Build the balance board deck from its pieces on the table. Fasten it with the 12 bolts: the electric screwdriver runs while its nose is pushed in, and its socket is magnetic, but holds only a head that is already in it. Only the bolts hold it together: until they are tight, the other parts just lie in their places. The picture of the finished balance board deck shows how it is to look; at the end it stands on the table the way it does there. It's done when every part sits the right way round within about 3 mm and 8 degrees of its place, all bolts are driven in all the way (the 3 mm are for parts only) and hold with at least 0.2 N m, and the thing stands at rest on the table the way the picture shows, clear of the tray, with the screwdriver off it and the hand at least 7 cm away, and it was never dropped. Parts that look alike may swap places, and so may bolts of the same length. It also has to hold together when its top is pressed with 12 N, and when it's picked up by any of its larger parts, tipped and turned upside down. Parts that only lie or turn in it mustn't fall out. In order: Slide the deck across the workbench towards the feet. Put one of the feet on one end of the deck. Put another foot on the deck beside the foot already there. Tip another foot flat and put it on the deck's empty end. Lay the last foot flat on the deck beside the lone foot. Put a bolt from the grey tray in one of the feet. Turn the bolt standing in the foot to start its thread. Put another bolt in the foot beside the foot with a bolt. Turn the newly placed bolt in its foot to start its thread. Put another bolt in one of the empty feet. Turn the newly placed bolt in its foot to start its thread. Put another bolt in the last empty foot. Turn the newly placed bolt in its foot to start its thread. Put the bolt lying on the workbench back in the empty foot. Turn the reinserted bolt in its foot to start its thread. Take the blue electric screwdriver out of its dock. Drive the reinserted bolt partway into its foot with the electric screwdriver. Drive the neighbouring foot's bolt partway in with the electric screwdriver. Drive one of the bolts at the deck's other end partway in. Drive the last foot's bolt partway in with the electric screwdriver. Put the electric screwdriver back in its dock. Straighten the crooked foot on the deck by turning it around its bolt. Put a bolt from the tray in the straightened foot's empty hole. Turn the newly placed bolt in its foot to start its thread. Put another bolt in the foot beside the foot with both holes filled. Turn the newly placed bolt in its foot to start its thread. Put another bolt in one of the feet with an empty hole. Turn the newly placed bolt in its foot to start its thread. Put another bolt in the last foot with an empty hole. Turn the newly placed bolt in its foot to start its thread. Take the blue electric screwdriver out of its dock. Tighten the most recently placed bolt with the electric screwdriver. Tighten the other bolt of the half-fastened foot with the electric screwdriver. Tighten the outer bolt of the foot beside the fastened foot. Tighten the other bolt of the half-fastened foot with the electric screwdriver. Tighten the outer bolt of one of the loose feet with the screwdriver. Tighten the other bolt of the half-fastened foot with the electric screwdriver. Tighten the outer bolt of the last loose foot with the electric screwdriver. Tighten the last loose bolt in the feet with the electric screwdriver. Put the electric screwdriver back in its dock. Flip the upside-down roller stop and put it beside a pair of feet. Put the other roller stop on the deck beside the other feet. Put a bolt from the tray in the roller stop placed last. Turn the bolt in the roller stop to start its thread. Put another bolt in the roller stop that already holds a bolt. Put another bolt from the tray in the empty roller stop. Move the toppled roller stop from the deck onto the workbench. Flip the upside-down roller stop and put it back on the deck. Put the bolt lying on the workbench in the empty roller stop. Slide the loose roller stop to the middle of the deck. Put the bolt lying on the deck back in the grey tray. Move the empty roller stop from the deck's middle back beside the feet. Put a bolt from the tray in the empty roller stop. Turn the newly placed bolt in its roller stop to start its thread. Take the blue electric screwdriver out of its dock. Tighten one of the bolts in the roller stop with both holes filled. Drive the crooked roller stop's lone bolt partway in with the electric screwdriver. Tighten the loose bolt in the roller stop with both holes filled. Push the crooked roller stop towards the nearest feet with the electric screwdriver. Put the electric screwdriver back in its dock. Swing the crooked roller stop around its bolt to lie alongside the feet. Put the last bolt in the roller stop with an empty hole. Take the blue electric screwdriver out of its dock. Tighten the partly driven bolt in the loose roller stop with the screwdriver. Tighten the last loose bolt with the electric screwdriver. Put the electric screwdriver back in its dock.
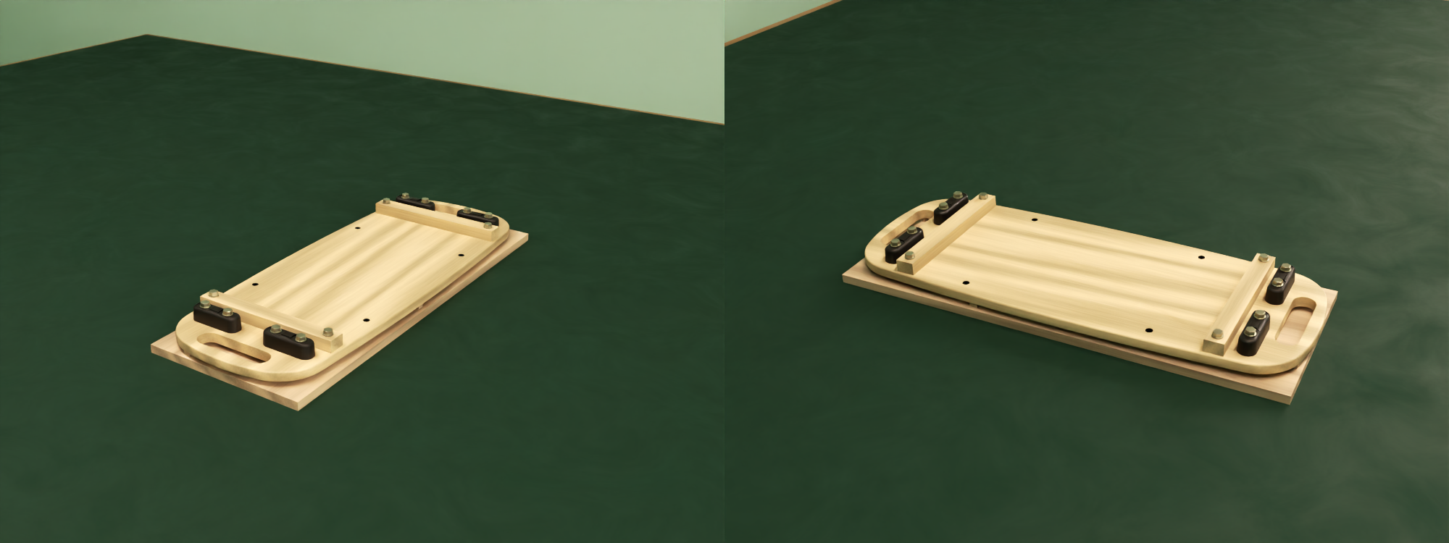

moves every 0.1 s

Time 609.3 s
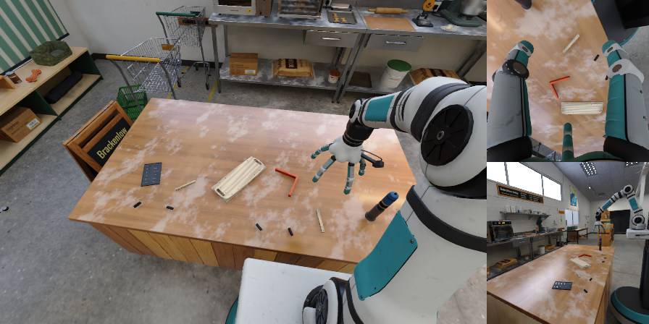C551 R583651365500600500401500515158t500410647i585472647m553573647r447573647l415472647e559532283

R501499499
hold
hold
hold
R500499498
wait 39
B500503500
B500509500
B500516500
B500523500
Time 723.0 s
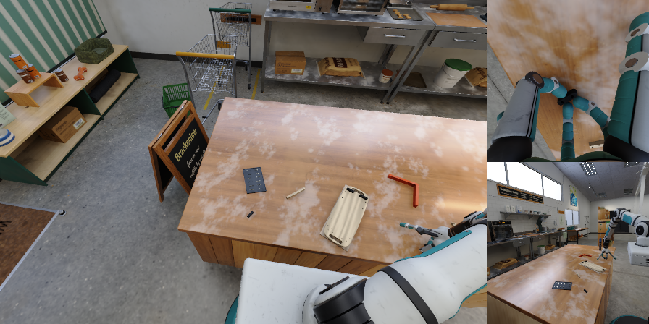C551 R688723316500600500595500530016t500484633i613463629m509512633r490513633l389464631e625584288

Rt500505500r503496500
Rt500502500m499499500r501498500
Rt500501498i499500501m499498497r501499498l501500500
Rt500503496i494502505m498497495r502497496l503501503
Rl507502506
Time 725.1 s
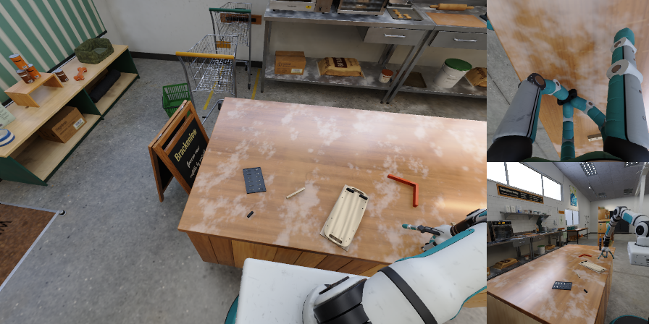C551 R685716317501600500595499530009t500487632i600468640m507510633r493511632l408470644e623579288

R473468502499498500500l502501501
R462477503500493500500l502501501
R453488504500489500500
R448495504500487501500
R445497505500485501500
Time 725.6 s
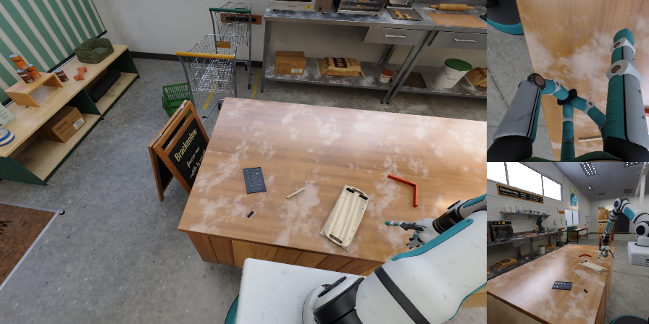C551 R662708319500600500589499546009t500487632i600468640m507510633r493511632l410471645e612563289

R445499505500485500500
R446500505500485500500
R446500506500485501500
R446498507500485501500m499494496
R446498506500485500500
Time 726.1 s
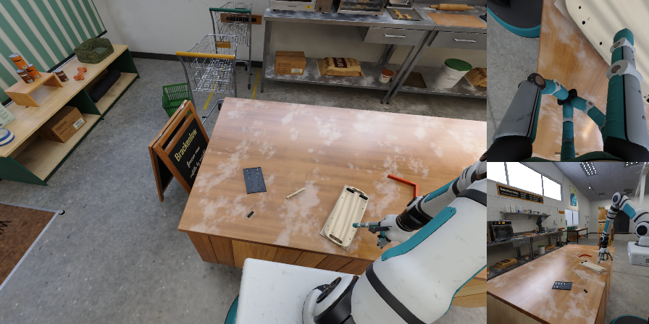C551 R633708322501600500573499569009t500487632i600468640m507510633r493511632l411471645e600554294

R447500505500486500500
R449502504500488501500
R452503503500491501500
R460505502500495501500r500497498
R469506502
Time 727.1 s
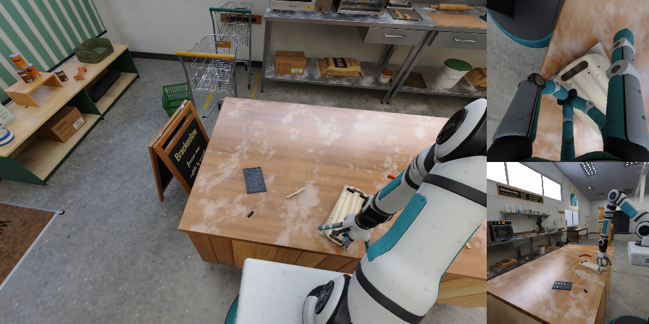C551 R604712325500600500560500580009t500487632i600468640m507510633r493510632l411471645e586551302

hold
hold
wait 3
Rr500497499
hold
hold
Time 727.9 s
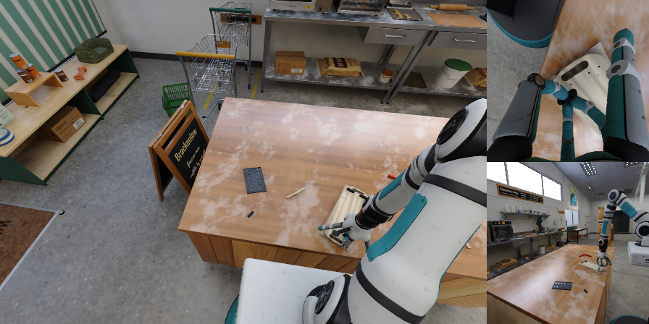C551 R604712325500600500560500580009t500487632i600468640m507510633r492510633l411471645e587551302

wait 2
Rm500494496
hold
R500501499
R500507499
R501514498
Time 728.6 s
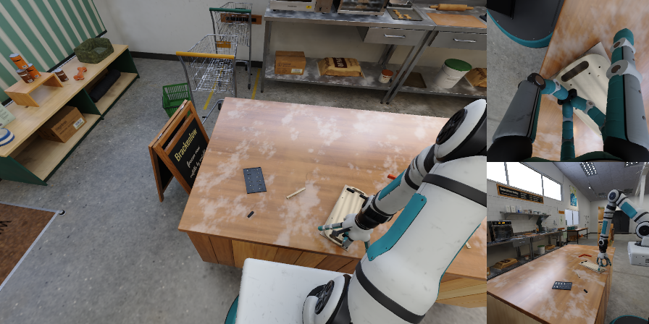C551 R604713325500600500560500580009t500487633i600468640m507510633r492510633l411471645e587552303

R501514498
R501510499
hold
R500501499
hold
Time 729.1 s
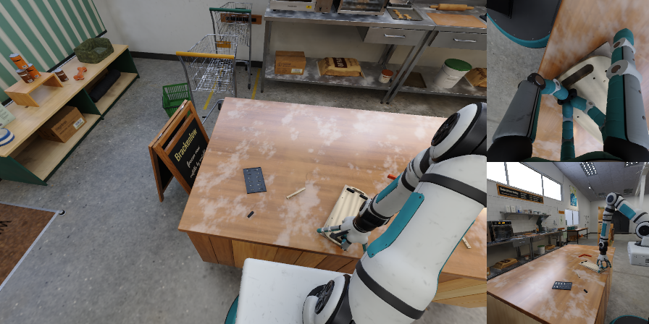C551 R604718324500600500560500580009t500487633i600468640m507510633r492510633l411471645e590556306

hold
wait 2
R500501499r500498499
R500502500
hold
hold
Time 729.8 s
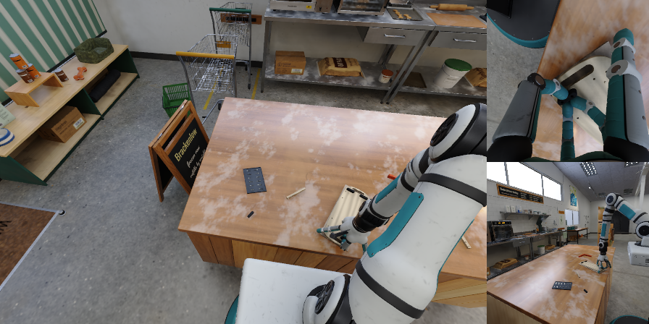C551 R604718325500600500560500580009t500487633i600468640m507510633r492510633l411471645e590556307

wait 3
Rt500503498m500496498r500499499
Rt500501500m500499500r500499500
Rt500499500m500501500r500501500
Rm501501500r499501500
R500500499t500499500
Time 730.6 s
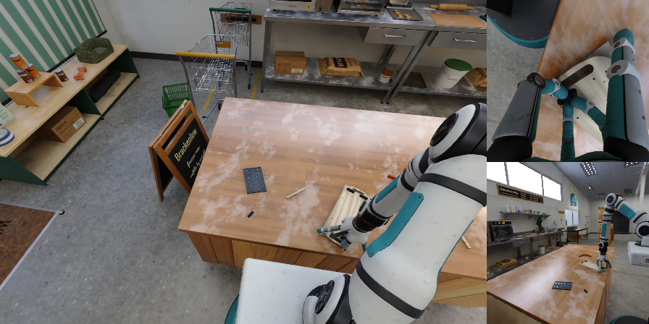C551 R604718325500600500560500580010t500486633i600468640m508510633r492511633l411471645e590556307

Rt500498500m501501500r499501500
Rt500495500m503503500r497503500
Rt500494500i505498496m504505500r496506500l490497495
Rt500496500r495506501l485495491
Ri510496492r496506501l485495491
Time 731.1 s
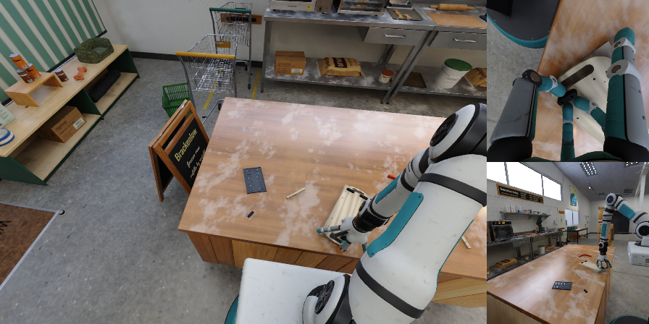C551 R604719325500600500560500580020t500480633i601467639m511514633r490514632l406470643e590556307

R500497499m501502500r497505501l488496492
R500491498t500498500i507498494m501503500r497505501l490497492
R501484497m501502500r499501500l495498495
R503479496i504499496r501499500
R505479495i504499497l497499497
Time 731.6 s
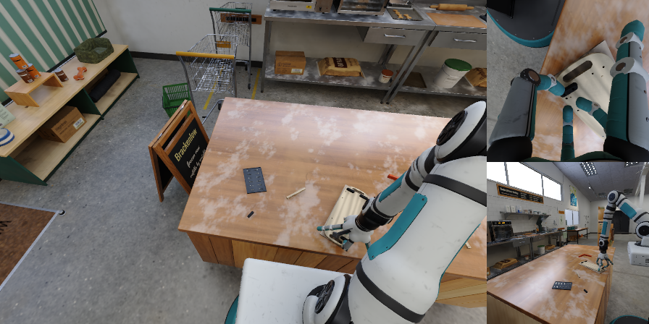C551 R605714324500600500560500580029t500478633i607465634m513517633r486520633l390464632e588552302

R504484495
R502490496
R501495498i503499497
hold
hold
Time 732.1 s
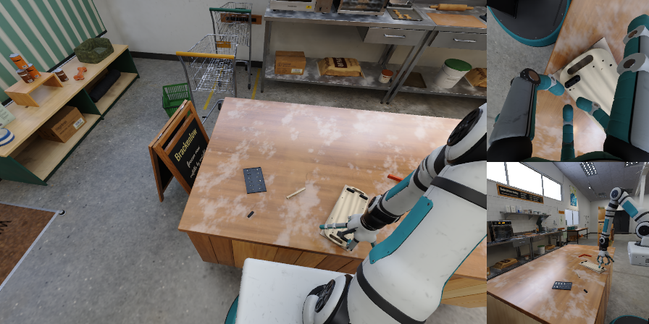C551 R606708323500600500560500580028t500478633i612464630m513518633r487518633l388463629e586548299

hold
hold
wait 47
R491499502501495500500
R471499509501485500500
R455499515500477500500
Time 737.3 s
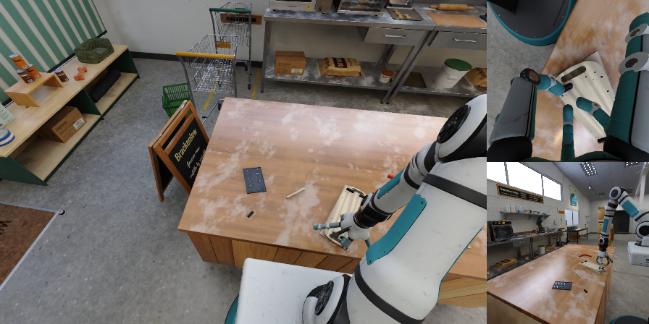C551 R598708326500600501548499588028t500478633i612464629m513518633r487518633l388463629e583548300

R449500517500474500500
R450500518500474500500
R450500517500475500500
R450500517500475501500
R450500517501474501500
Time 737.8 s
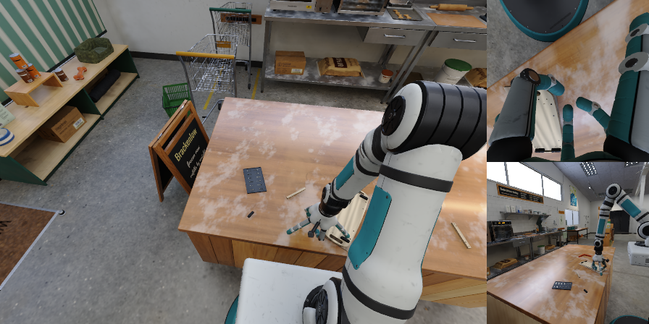C551 R571708335501600500502500600028t500478633i612464629m513518633r487518633l388463629e566547308

R450500518501474501500
R449500518500475501500
R448500518500475501500
R448500518500474501500
R449499518500474501500
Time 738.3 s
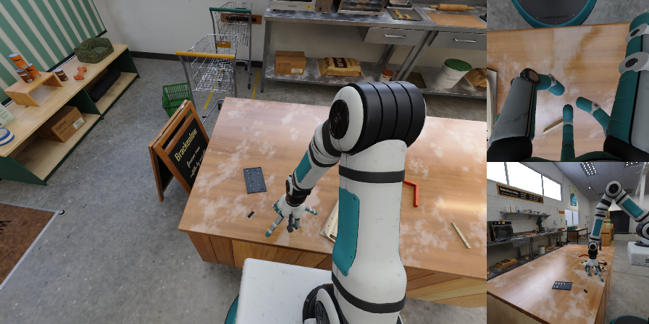C551 R543708345501600500455500589028t500478633i612464629m513518633r487518633l388463629e547549312

R450499517500475501500
R451500516500477501500
R453500516500480501500
R459501515500486501500
R467502512501493501500
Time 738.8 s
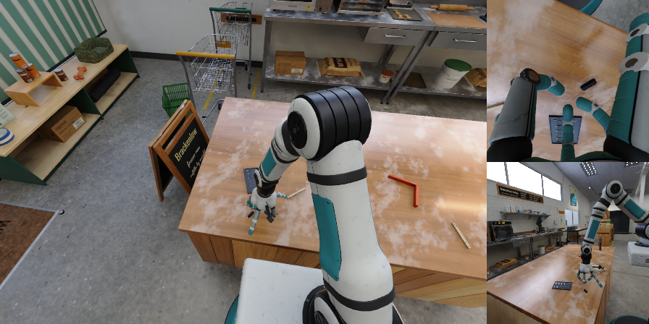C551 R518709354501600500427500568028t500478633i612464629m513518633r487518633l388463629e532553314

R476502509
R485501505
R493500502
hold
R500499499
hold
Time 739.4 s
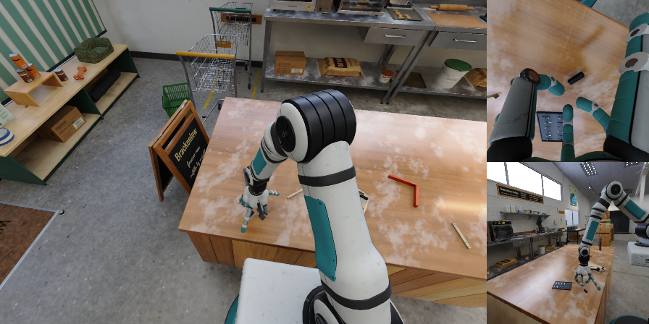C551 R512710356500600501426500568028t500478633i612464629m513518633r487518633l388463629e528555315

hold
hold
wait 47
R498505497
R494515493
R492521491
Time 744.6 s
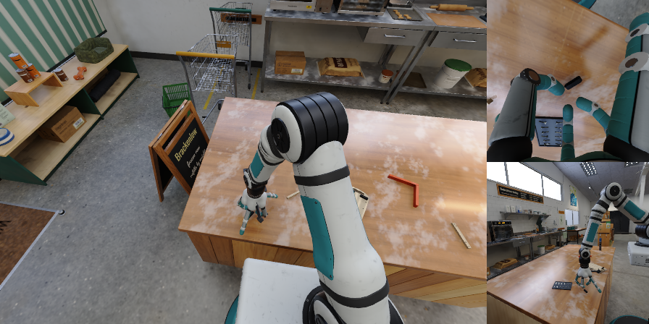C551 R511713355500600500426500568028t500478633i612464629m513518633r487518633l388463629e526557316

R493520492
R496517494
R500514497
R501509498
hold
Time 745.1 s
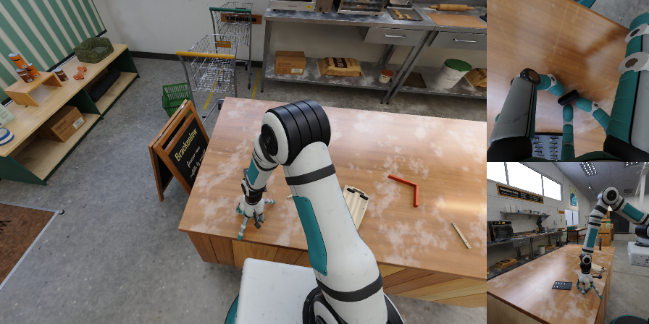C551 R509722353500600500427500568028t500478633i612464629m513518633r487518633l388463629e523563320

R502499498
R503499497
R504499496
R505498496
R505496496
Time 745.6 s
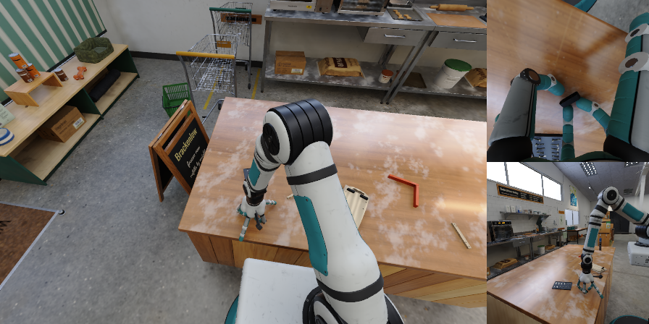C551 R511722351500600501427500568028t500478633i612464629m513518633r487518633l388463629e524563320

R504496496
R504496496
R504497496
R504497496
R504497495
